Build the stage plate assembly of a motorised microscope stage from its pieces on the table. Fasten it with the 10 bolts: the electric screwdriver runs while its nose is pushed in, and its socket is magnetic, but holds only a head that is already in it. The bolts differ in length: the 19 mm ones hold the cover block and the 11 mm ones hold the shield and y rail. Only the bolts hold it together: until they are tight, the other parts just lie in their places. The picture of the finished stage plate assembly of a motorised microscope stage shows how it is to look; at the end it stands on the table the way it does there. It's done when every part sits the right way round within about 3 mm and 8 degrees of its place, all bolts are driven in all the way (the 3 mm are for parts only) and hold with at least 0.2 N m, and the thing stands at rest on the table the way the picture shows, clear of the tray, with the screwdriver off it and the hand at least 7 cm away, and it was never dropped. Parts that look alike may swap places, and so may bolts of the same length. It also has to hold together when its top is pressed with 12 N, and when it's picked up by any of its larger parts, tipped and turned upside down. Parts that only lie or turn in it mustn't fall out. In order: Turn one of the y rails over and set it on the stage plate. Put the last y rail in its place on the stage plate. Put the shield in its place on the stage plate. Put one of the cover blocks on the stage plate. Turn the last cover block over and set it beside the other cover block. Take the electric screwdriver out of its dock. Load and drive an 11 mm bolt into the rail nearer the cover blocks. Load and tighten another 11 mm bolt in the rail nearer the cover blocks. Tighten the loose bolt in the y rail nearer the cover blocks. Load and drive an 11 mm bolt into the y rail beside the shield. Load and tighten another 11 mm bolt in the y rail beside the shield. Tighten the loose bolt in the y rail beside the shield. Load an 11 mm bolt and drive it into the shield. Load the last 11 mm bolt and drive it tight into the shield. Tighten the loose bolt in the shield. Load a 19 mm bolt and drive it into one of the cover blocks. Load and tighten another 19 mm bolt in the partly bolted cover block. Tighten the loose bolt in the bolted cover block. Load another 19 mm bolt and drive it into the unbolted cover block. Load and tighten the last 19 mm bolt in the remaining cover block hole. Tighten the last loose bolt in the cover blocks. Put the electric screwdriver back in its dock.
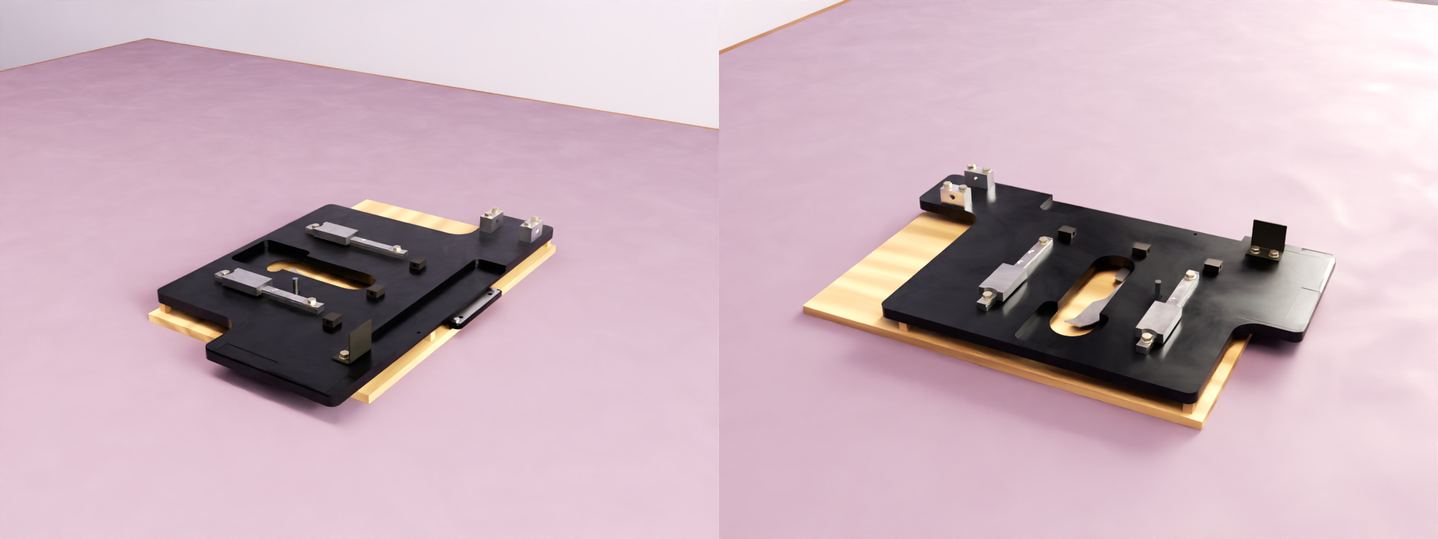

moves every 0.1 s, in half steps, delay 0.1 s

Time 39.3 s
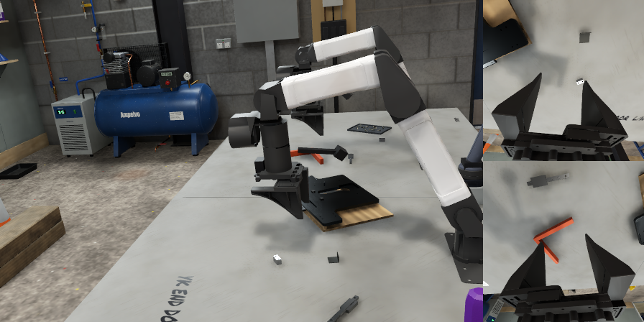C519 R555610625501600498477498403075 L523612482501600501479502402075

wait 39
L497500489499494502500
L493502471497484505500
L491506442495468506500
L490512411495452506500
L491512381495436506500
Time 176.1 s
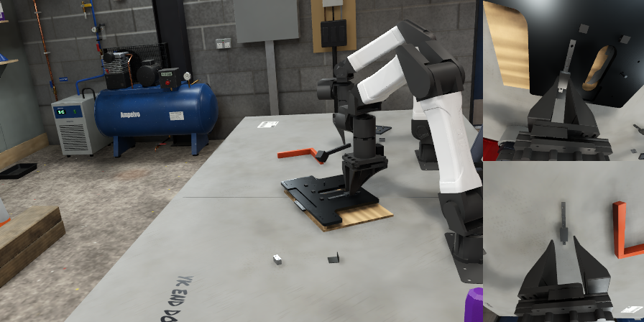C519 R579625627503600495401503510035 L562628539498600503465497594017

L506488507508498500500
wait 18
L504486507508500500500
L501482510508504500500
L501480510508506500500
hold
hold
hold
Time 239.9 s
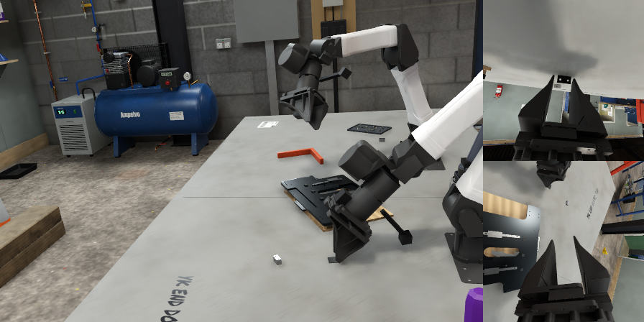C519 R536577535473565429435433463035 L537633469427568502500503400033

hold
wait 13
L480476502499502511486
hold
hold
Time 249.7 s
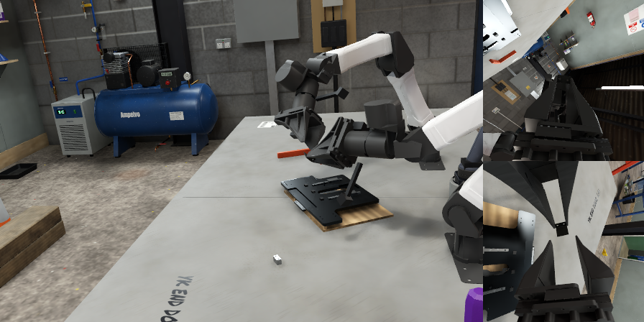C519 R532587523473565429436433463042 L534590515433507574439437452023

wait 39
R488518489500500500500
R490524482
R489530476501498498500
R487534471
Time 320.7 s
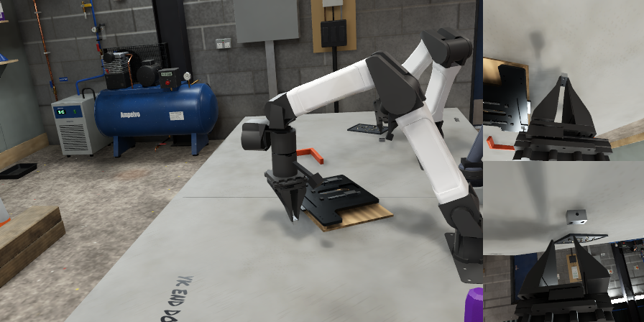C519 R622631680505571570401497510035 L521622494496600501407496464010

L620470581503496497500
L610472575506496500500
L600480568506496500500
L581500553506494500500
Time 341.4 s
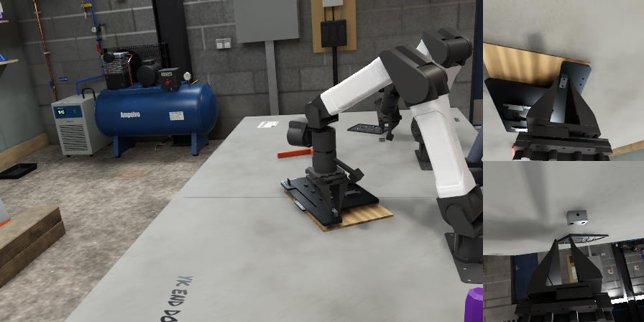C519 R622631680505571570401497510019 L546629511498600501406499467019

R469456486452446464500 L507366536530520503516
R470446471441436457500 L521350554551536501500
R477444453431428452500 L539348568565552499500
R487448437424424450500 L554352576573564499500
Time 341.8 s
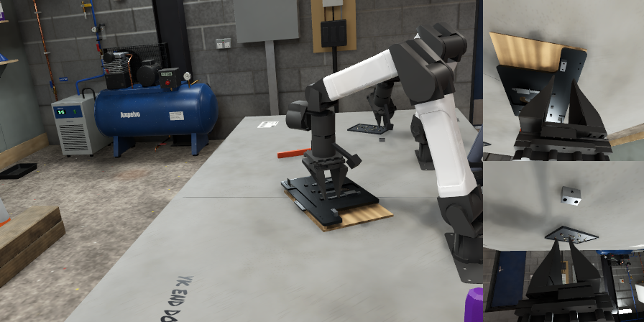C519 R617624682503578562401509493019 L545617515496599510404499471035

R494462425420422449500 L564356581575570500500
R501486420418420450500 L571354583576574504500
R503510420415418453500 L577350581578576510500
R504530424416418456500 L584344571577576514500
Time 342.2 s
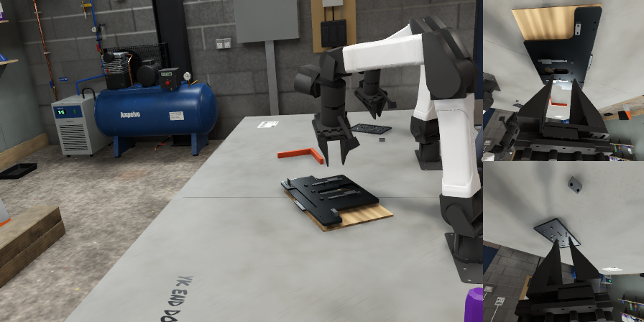C519 R613616679504591540411522460019 L550598524500592540400502495035

R503536432418420462500 L589342561576574517500
R500534446424424469500 L594340549575572519500
R497530457432432477500 L598344540571568520500
R496528466442440482500 L596354527565564522500
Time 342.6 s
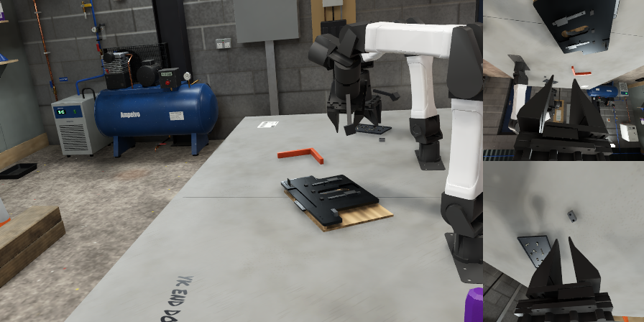C519 R613622671515599509434517427019 L559580532510575566403492524035

R498532473453452489500 L593366518558558520500
R504542478467468493500 L586378509552550520500
R506544486 L574396503544542516500
R506540492 L565416499538536514500
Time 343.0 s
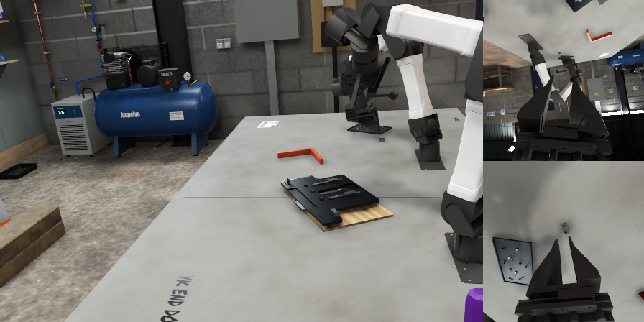C519 R613626667523597491454502411019 L570562535521557579413474542035

R506536492 L554434498528530510500
L545448497521524508500
R499524496 L537458497516518506500
hold
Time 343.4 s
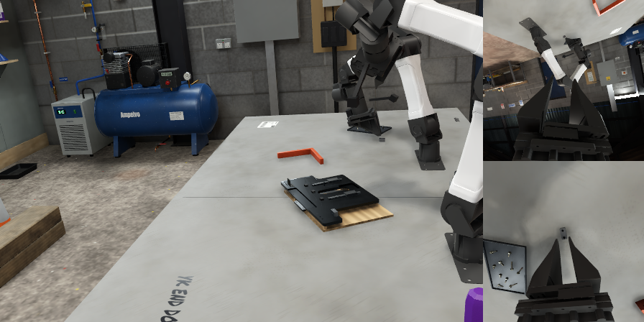C519 R614630667524596488457499410019 L575554535528548583421463548035

hold
hold
hold
hold
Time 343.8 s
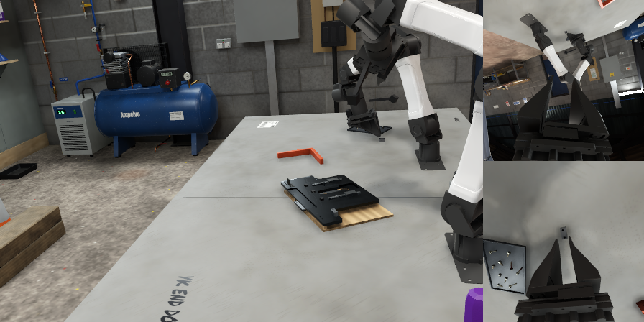C519 R614630667524597489457500410019 L577552536531546584422461550035

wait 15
R501516496
hold
hold
hold
hold
hold
hold
hold
R503520495495498497500
R507524496496496495500
R510528497
R511528497
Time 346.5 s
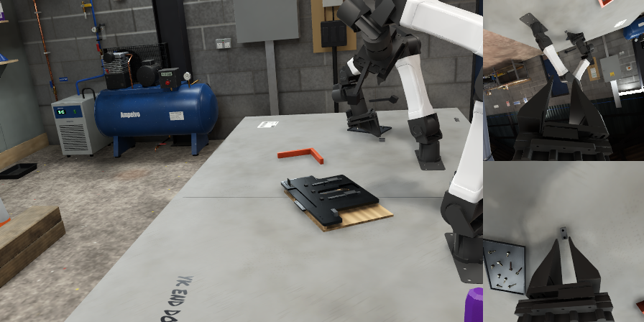C519 R614631667524596488457500410019 L577552536531546584422461550035

R511526497499496496500
R510522499
R508520500
R508518500
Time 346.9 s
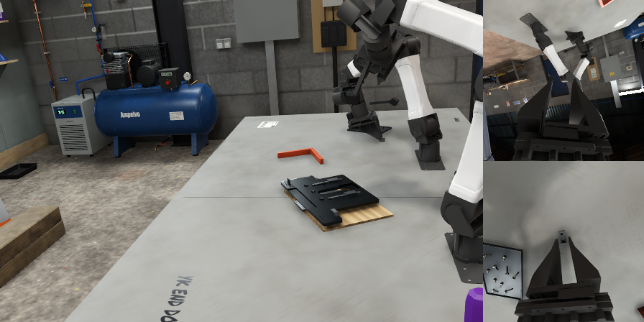C519 R615633666524596488458499409019 L577552536531546584422461550035

hold
hold
hold
hold
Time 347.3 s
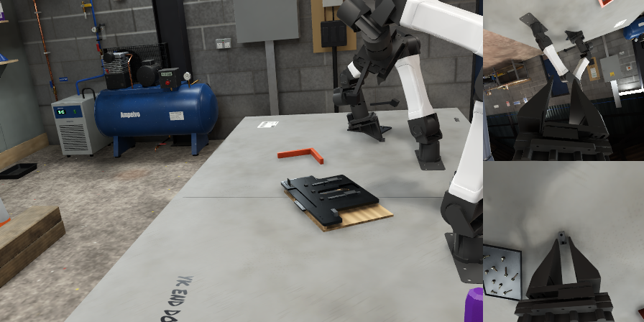C519 R615633666524596488458499409019 L577552536531546584422461550035

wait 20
R502502501503498495500
R499494502506500492500
R499492502508502491500
hold
R499492502507502494500
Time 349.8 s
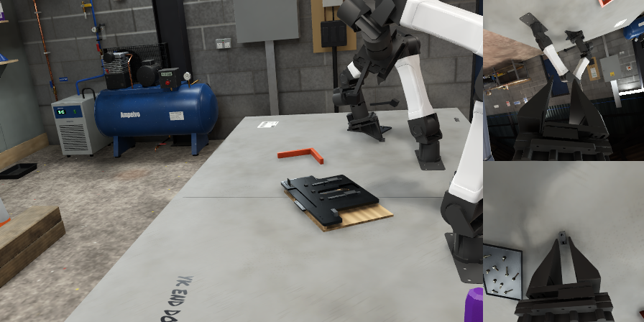C519 R615633666526596489458501409019 L577552536531546584422461550035

R501494502
hold
hold
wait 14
R501494502503500497489
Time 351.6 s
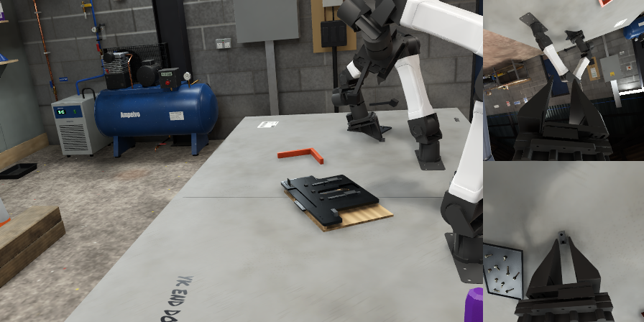C519 R615633666526596490457502410019 L577552536531546584423461550035

hold
hold
R501494502503500497497
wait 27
R501492502 L516486497505506503494
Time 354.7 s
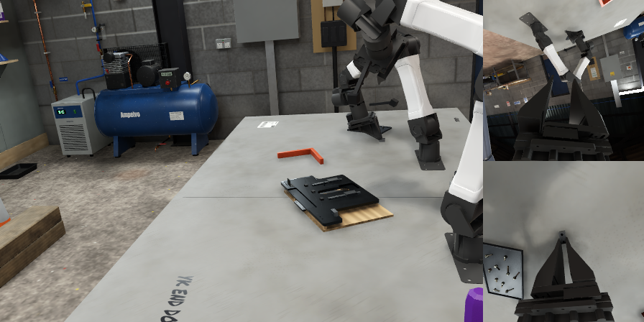C519 R615633666527596490457502410010 L577552536531545584423461550035

R501470504504500499500 L514500512504502501500
R497446505505500503500 L514516531502498501500
R473436500510496514500 L518528553502498499500
R439434493519490530500 L516538568
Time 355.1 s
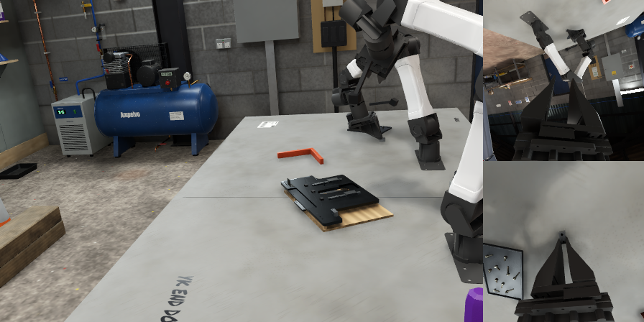C519 R615632666527596489457502410010 L579552537532545583423461551029

R397444479528482546500 L509540572500492500500
R361456462531474560500 L502538568500492500500
R338470448529470569500 L495530558500490500500
R335480437524468574500 L489524545
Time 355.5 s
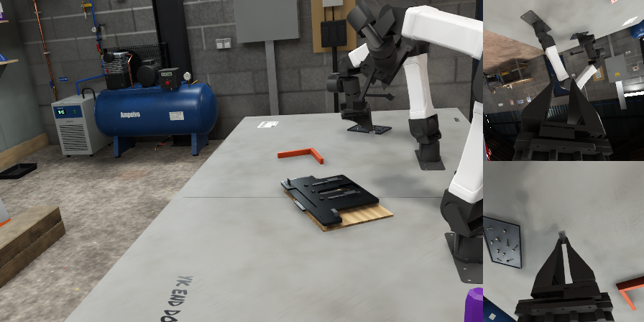C519 R603624664511599504466507406010 L584558545534545582424462552029

R335478431521468577500 L488518535
R335472424518466580500
R339460417514464581500 L490512516
R346448406512462580500
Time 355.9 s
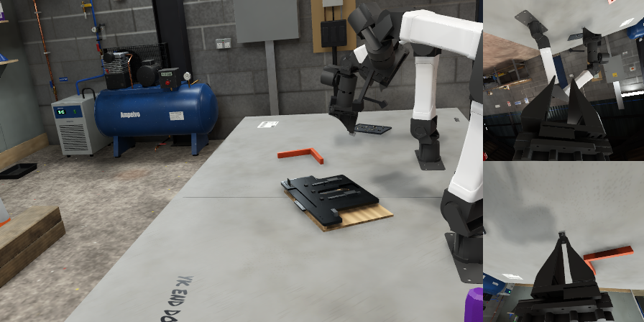C519 R583621653479597512482508402010 L583559549532545584422462550029

R355440393507460579500
R366434382503460579500
R380428373498458578500
R396424369496456576500
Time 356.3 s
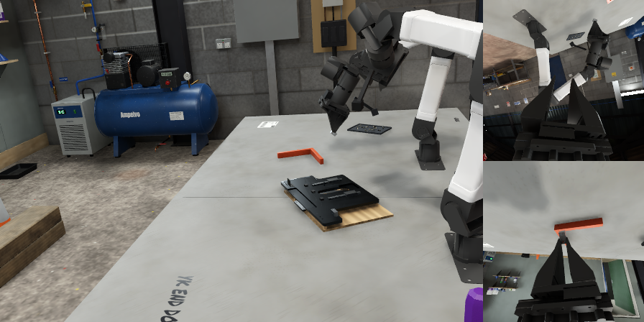C519 R565614638447584508499509400010 L583559549531544584422461550029

R410416362493454573500
R425410355490452572500
R443404352488450571500
R459400351485448569500
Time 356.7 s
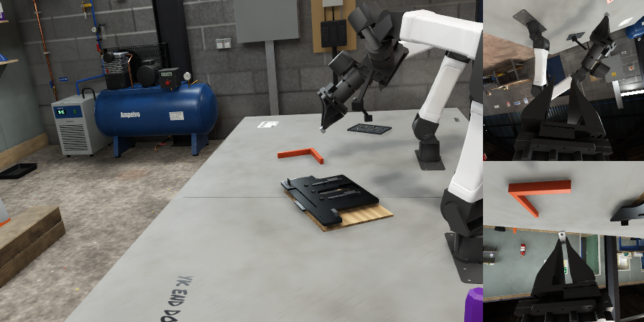C519 R555605620424564492519510402010 L583559549531544584422461550029

R479400354485446567500
R494400354484446563500
R510402353482444564500
R526404352481442562500
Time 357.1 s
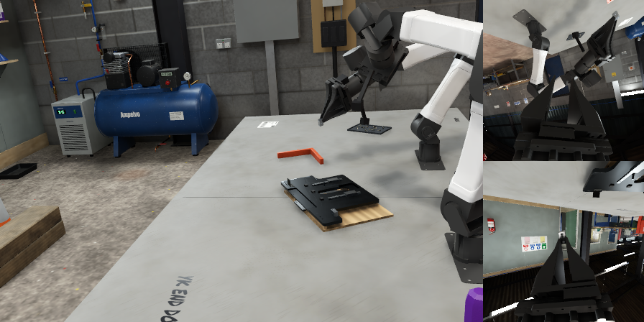C519 R552593600414540469539513409010 L583559549531544584422461550029

R545406357481440560500
R560404361480440558500
R575402369480440558500
R588402375479438556500
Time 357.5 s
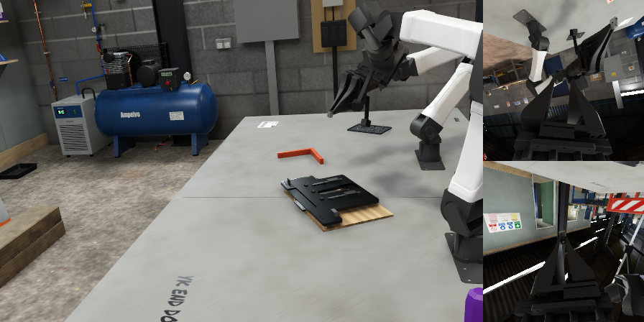C519 R558582581418515445558519420010 L583559549531544584422461550029

R596410388480440552500
R600422403481444548500
R597436419484450543500
R592450432484456538500
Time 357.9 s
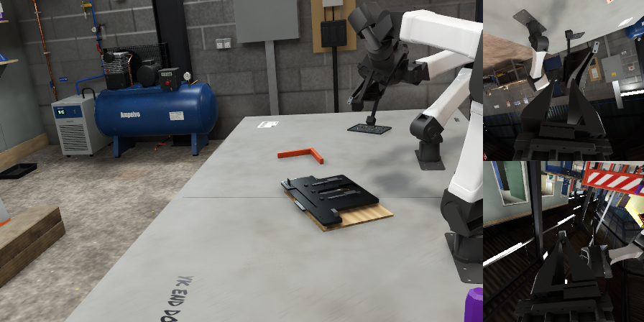C519 R570571566435493425571528436010 L583559549531544584422461550029

R581460449486462531500
R567468459489470526500
R551474470491476519500
R539480478494482514500
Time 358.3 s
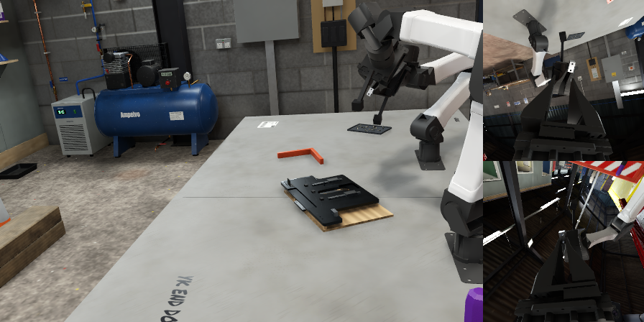C519 R581566559450480416577535446010 L583559549531544584422461550029

hold
hold
hold
R511504495499494502500
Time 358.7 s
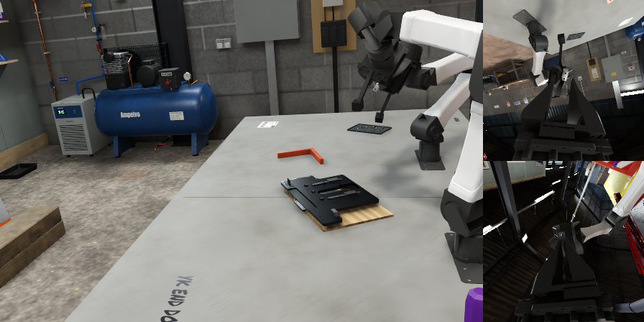C519 R584563557455477414577537449010 L583559549531544584422461550029

hold
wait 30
L497516511
L500520515
L501524523
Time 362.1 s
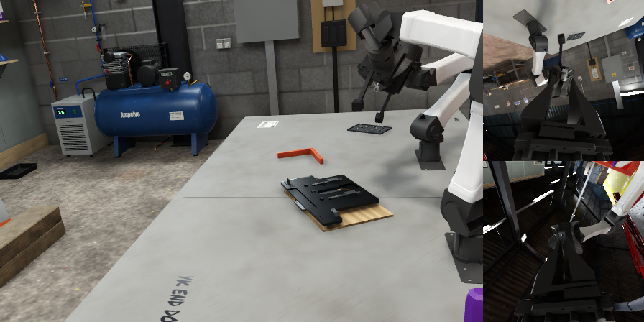C519 R584563557455476414578538450010 L583559549531544584422461550029

L502528529
L499526530499496498500
L497524530
L495522526
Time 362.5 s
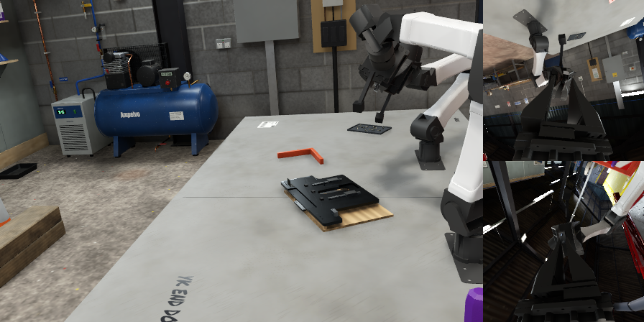C519 R584563557455476414578538450010 L584560551532545584423462550029

L497516524
hold
hold
hold
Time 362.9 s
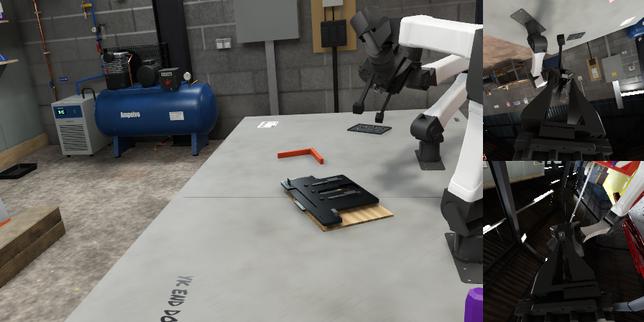C519 R584563557455476414578538450010 L584561554532544584422461549029

L495516510
hold
hold
hold
hold
R507502496
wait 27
L496516507498498499479
hold
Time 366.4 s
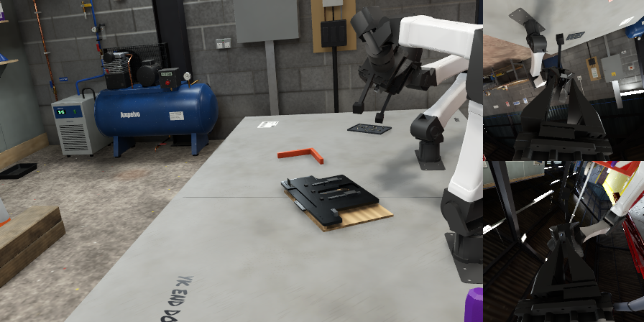C519 R584563557455476414578538450010 L584561554531543584422461549029

hold
hold
hold
L496516507498498499497
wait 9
R507502496498496501509
hold
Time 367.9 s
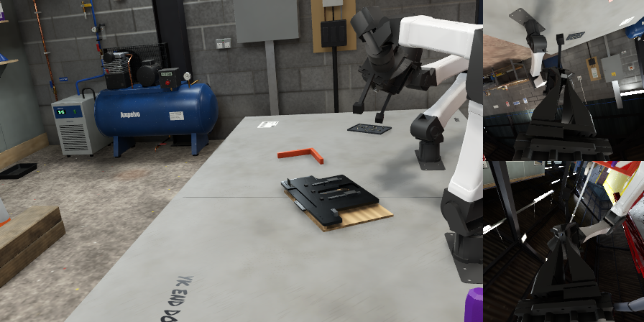C519 R584563557455476414578538449010 L584561554531543584422461549010

hold
hold
hold
hold
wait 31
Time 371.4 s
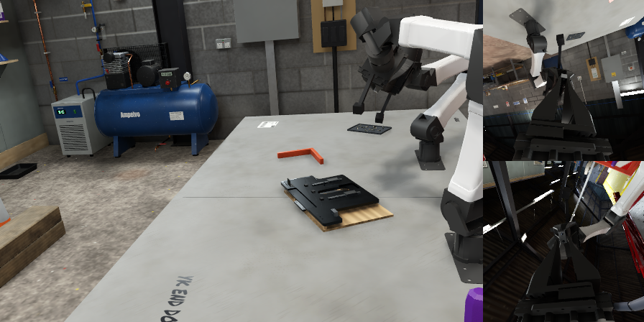C519 R584563557455476414578538449019 L584561554531544584422461549010

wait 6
R513514509499496498500 L496512507
R517524528500498494516 L498508507
R512520553501506489500
R499510571499514484500 L497508505
R464506582497526470500 L484516503493492496500
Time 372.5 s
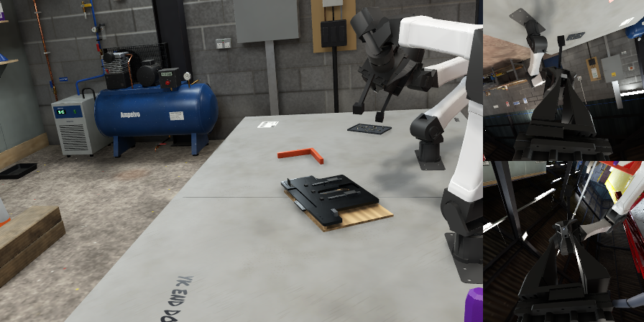C519 R584563562453475416575538446035 L584561554531544584422461549010

R427510589494538454500 L466530500484482494500
R404502598490546447500 L438554496472470492500
R390494606488550445500 L414582491461458487500
R389500617485554444500 L391604477450446486500
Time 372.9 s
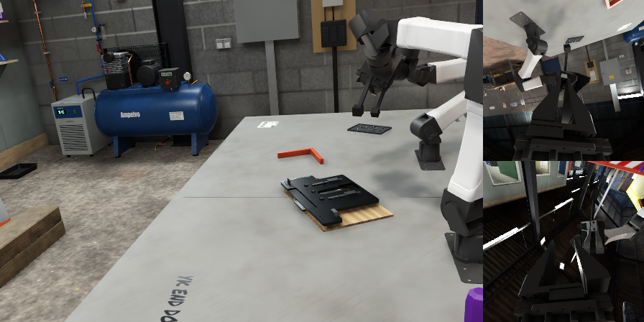C519 R574563575434483427568527432035 L581565554528547584419465547010

R393510624483556444500 L382616460443440484500
R401518630483558444500 L382620442439436485500
R411522635481560445500 L385620422437434484500
R420534643481560445500 L391620410435434484500
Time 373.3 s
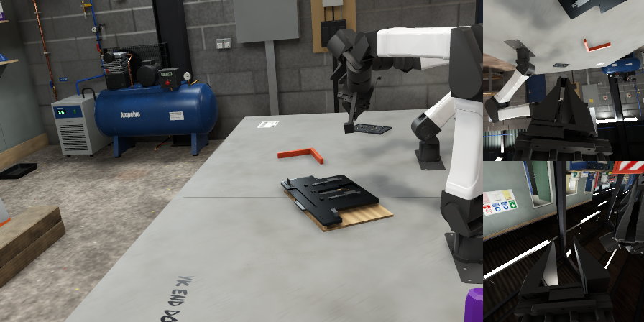C519 R559563592415496447552509415035 L566581550513565575407481533010

R432538650482562447500 L397620401433432485500
R447544656483560449500 L406614395431434485500
R458550659481560449500 L413608391429434486500
R469554662481560449500 L417598379427434486500
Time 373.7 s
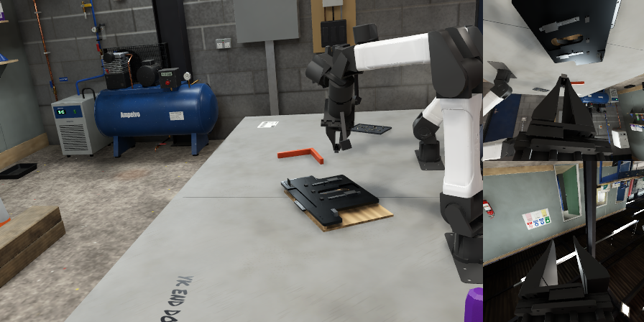C519 R548567612405513471528494404035 L552598539501583555401495509010

R478556663479560450500 L424590366427436486500
R492560661479558450500 L435578361427438486500
R504564660477558453500 L446570362429444488500
R521568659477558453500 L462570380438454489500
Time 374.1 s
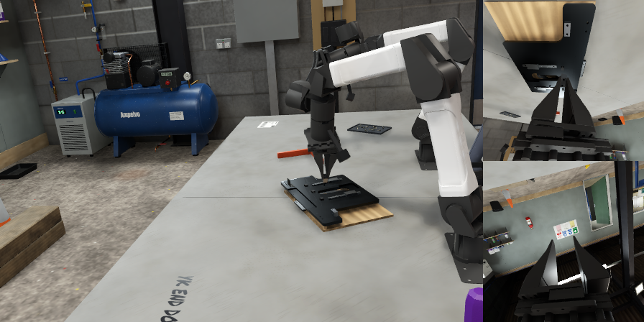C519 R543573635405531495500484401035 L542612523496596527402501482010

R535572652475558453500 L473576404450464492500
R547572649475556451500 L486574431
R557570648475556453500 L495570456476484497500
R566570643474554454500 L501564470
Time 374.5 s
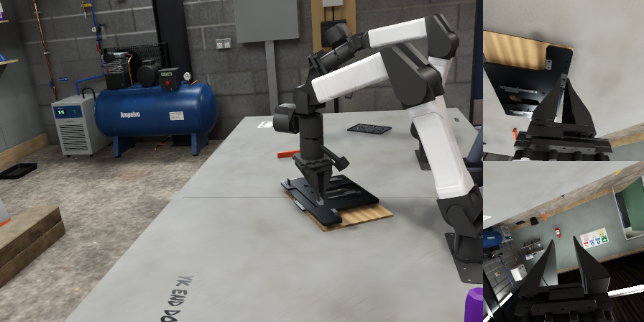C519 R546581657414549515471478407035 L538621511497600505406499467010

R575572636474554454500 L499552484
R587576628472554454500
R595576622472552454500
R607578612470552455500
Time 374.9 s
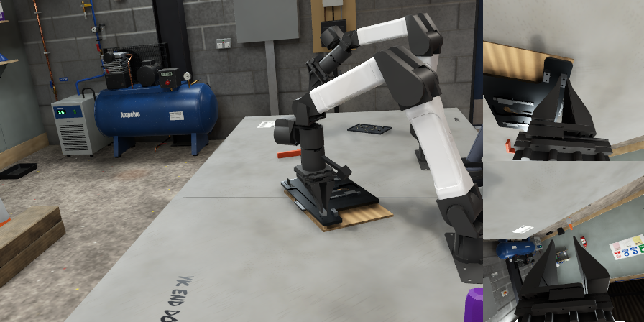C519 R554590678430565528446476419035 L539626508499600501406499466010

R615578605468552455500 L496518493
R623578595468550457500
R630574586466550458500
R636574578466548458500
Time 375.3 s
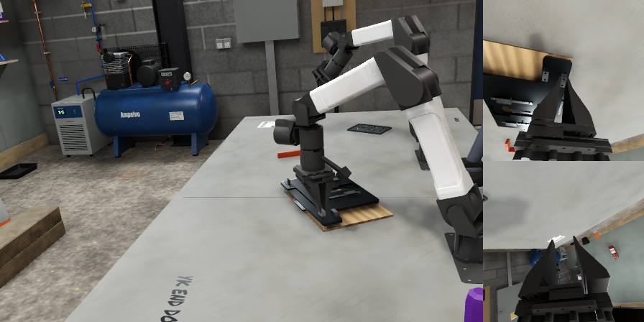C519 R568599694450580533425479437035 L538627509498600502406498465010

R640572571465548458500
R641572560465546458500
R642572547463544461500
R637570532464540463500
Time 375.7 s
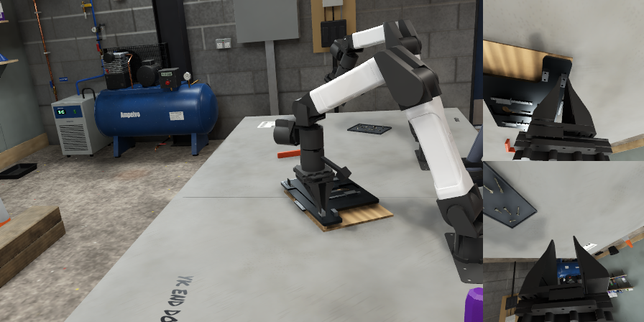C519 R586608706470590530411485457035 L538627509498600502406498465010

R629564520464538465500
R618554510466534471500
R608544505469530474500
R590536502475524478500
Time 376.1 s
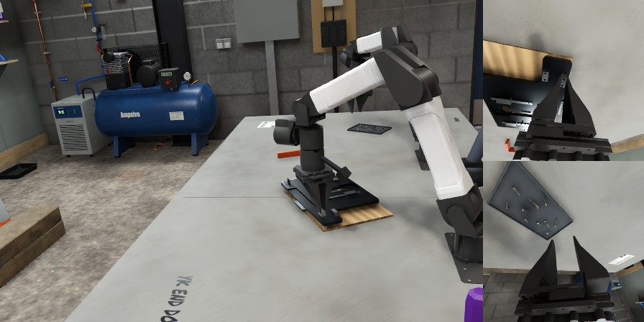C519 R603617711487597521404493474035 L538627509498600502406498465010

R575530498478520482500
R555524496483514484500
R539518497486512488500
hold
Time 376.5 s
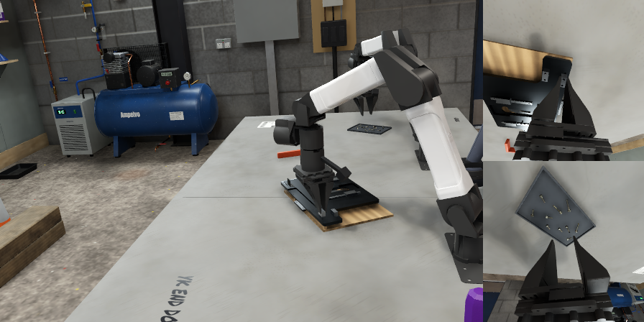C519 R613620712495599513401498483035 L538627509498600502406498465010

R518510499
hold
hold
hold
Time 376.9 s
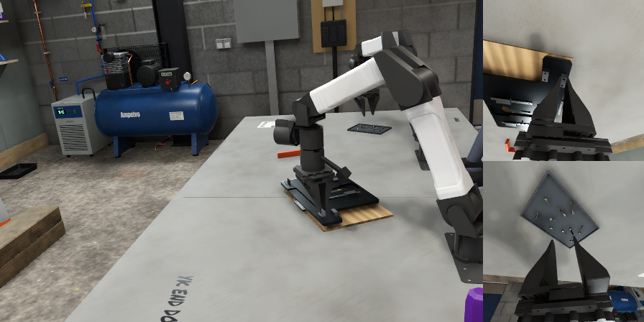C519 R614620711497599511401499484035 L538627509498600502406498465010

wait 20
L498518492496498499500
L497522490496500499500
L495524491496502499500
L494526487
hold
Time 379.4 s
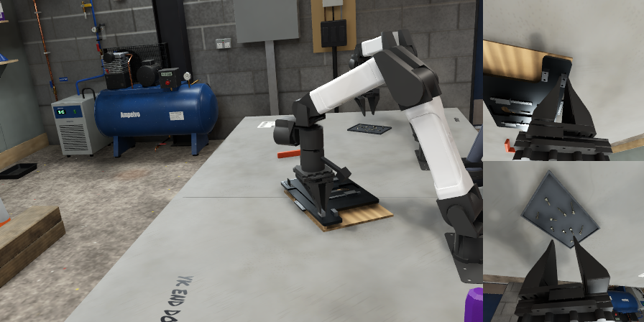C519 R614620711498599511401499485035 L538627509497600502406498465010

hold
hold
hold
hold
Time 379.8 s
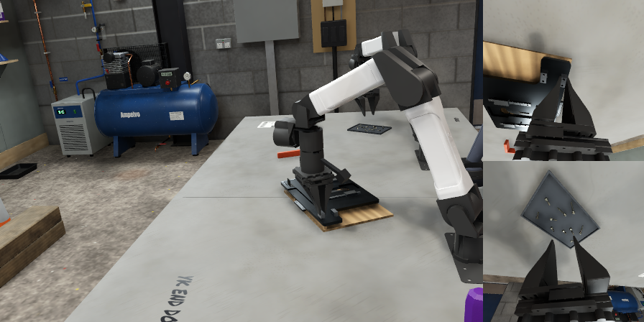C519 R614620711498599511401499485035 L537628508497600502406498466010

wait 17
L498518492
L498514494496506499500
hold
hold
hold
L498514494
